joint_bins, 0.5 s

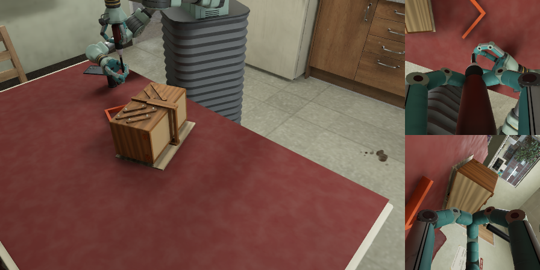R joints 47 0 -51 49 -92 92 59, 465 165 127, -39 90 -19, -8 18 98, 0, tips 0 -8 131, 7 3 132, -7 4 132. L joints 105 37 -97 110 -113 107 26, 460 163 293, 0 1 -100, 98 -21 0, 26, tips 0 23 132, 18 -9 132, -17 -8 132. Torso joints 398. Base. Camera 634 1547 835, -29 -74 -61, -93 37 -1

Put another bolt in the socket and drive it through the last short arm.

128 128 128 128 128 128 128 0 128 128 128 128 128 128 128 128 128 127 128 128 128 127 127 128 20 128 128 128 129 129 128 129 127 127 128 128 128 128
